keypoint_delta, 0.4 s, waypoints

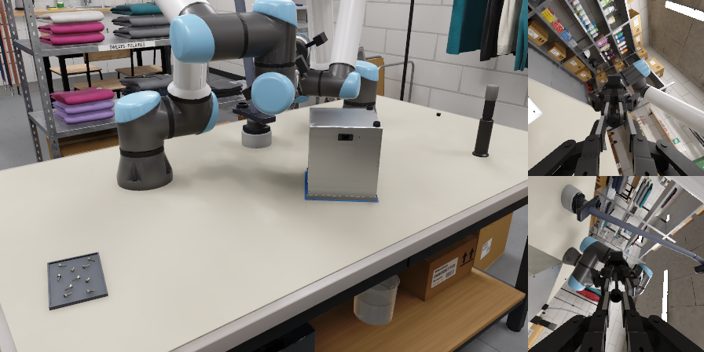R 53 196 1106, 14 0 99, -49 -87 7, 15. L 59 194 1160, -15 -1 -99, -50 -86 8, 28. Camera 521, 0 39 92, 100 0 0

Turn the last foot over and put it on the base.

R522491512485538494488549501 L529496526500506500500506502
